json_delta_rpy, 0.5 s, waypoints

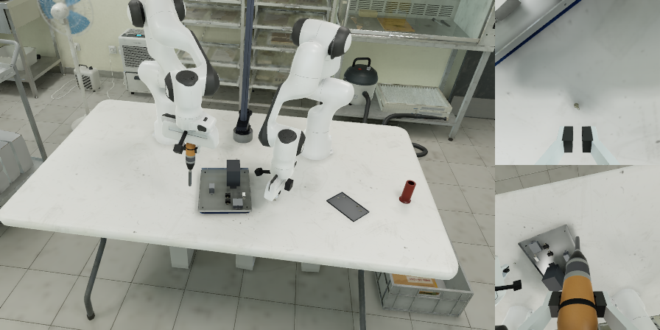R 545 -120 291, -8 -3 -100, -18 -98 4, 35. L 449 202 47, -3 -5 -100, -93 37 1, 10. Camera 1648 196 1075, -80 -8 -60, -13 99 4

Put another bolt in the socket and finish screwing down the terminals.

{"right": {"position": {"x": -0.1, "y": -0.6, "z": 0.7}, "rotation": {"roll": -0.1, "pitch": -0.2, "yaw": 0.1}, "grip": 0.00}, "left": {"position": {"x": -4.1, "y": 0.9, "z": -30.3}, "rotation": {"roll": 2.9, "pitch": -1.2, "yaw": 22.4}, "grip": 0.25}}
